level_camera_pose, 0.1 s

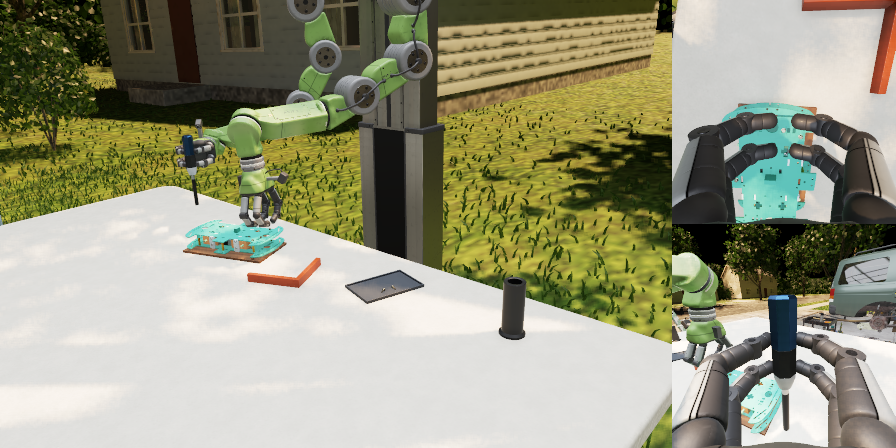R -429 328 1559, -5 -2 -100, -100 1 5, 21, tips 19 -18 145, 18 18 145, -18 19 145, -18 -18 144. L -207 470 1349, 10 99 -4, -40 0 -92, 13, tips 18 14 131, 18 -15 131, -18 -14 131, -18 14 130. Base. Camera 550, -2 33 94, 100 5 0
R393582640495498400400501505021t500500500i500500500m500500500r500500500 L448617587510599496460500408013t500500500i500500500m500500500r500500500 B500500500

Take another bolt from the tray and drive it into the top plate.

R401582631507498400400501493006t500525487i499465481m499465481r499536479 L453615583509600497477499403013i500501499m500500499r500500499
